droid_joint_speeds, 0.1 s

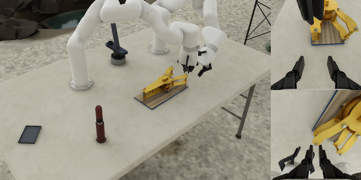R joints 43 32 2 89 11 57 95, 481 128 136, -9 16 -98, -84 -55 -1, 15. L joints 94 -69 -104 137 -34 39 -76, 474 230 73, 0 -74 -68, -100 0 -1, 60. Camera 1324 -1012 1020, -60 53 -60, 65 76 2

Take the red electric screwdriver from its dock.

[0.00, -0.05, 0.00, -0.04, -0.01, 0.09, 0.02, 0.83, 0.00, 0.00, 0.00, 0.00, 0.00, 0.00, 0.00, 0.32]
